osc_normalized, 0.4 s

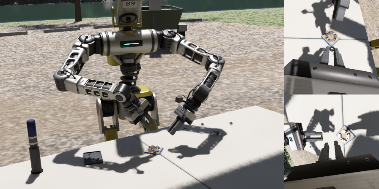R 474 -24 879, -2 60 -80, 27 -77 -58, 18. L 470 72 840, 0 -67 -74, -100 0 0, 15. Base. Camera 1839 -477 1435, -92 28 -27, 30 95 -3

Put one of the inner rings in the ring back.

[0.006, 0.246, -0.103, 0.187, 0.218, -0.289, 0.67, 0.020, -0.072, -0.028, -0.065, -0.003, -0.001, 0.84, 0.000, 0.000, 0.000]
